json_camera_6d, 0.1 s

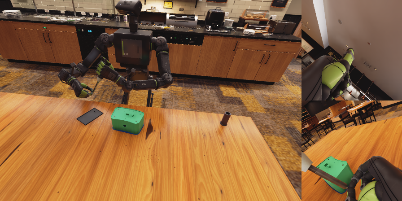R -366 -45 1007, 83 35 43, 16 59 -79, 0, tips 18 38 106, 19 50 108, 7 45 63, -10 43 56, -22 42 51. L -304 -239 960, -63 -69 35, 45 4 89, 0, tips 56 -100 78, 22 -39 74, 5 -35 73, -11 -34 72, -29 -46 78. Base. Camera 748, 5 -80 -59
{"right": {"position": [-0.366, -0.045, 1.007], "rotation": [0.537, -0.723, -0.436, 0.160, 0.594, -0.788], "gripper": 0.000, "thumb": [0.018, 0.038, 0.106], "index": [0.019, 0.050, 0.108], "middle": [0.007, 0.045, 0.063], "ring": [-0.010, 0.043, 0.056], "little": [-0.022, 0.042, 0.051]}, "left": {"position": [-0.304, -0.239, 0.960], "rotation": [0.635, -0.718, -0.284, 0.448, 0.044, 0.893], "gripper": 0.000, "thumb": [0.056, -0.100, 0.078], "index": [0.022, -0.039, 0.074], "middle": [0.005, -0.035, 0.073], "ring": [-0.011, -0.034, 0.072], "little": [-0.029, -0.046, 0.078]}, "base": [0.000, 0.000, 0.000]}

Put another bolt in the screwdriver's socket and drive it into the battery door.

{"right": {"position": [-0.365, -0.048, 1.005], "rotation": [0.535, -0.724, -0.436, 0.161, 0.594, -0.789], "gripper": 0.000, "thumb": [0.019, 0.048, 0.101], "index": [0.021, 0.042, 0.103], "middle": [0.007, 0.045, 0.063], "ring": [-0.010, 0.043, 0.056], "little": [-0.021, 0.042, 0.051]}, "left": {"position": [-0.304, -0.239, 0.960], "rotation": [0.635, -0.720, -0.280, 0.448, 0.048, 0.893], "gripper": 0.000, "thumb": [0.055, -0.100, 0.078], "index": [0.022, -0.040, 0.071], "middle": [0.005, -0.038, 0.067], "ring": [-0.011, -0.035, 0.068], "little": [-0.029, -0.046, 0.076]}, "base": [0.000, 0.000, 0.000]}
